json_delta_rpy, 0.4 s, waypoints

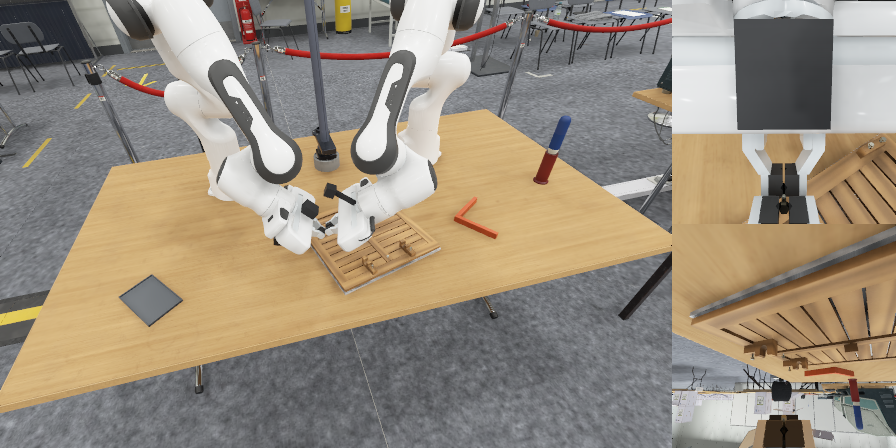R 505 -121 878, 19 71 -68, -97 25 -1, 2. L 511 -94 891, -21 -82 -54, -97 26 -1, 6. Camera 1155 -205 1467, -74 14 -65, 23 97 -5

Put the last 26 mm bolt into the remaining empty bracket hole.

{"right": {"position": {"x": 0.2, "y": 0.1, "z": 0.1}, "rotation": {"roll": 0.2, "pitch": 0.5, "yaw": 0.0}, "grip": 0.11}, "left": {"position": {"x": 0.2, "y": 0.2, "z": 0.2}, "grip": 0.00}}
